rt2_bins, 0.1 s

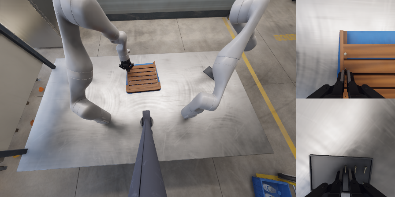R 421 -668 29, 0 0 -100, -77 -64 0, 10. L 471 143 65, 0 0 -100, 5 -100 0, 5. Camera -104 -3 800, 36 -2 -93, -6 -100 0

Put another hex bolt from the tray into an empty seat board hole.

0 128 128 128 128 128 128 225 128 128 128 128 128 128 255
